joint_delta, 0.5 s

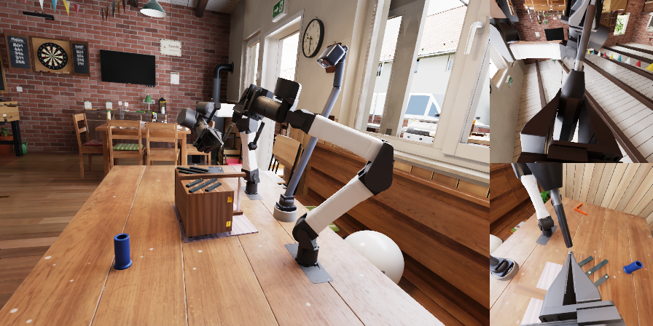R joints 28 11 77 70 31 98, 301 21 321, -24 85 -47, 88 39 26, 1. L joints 37 -39 112 5 60 -10, 249 55 443, 36 -91 18, 88 40 27, 34. Camera 474 923 483, -28 -93 -24, -96 27 7

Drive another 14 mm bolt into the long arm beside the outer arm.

R500500500496488507499 L500510500499500500489
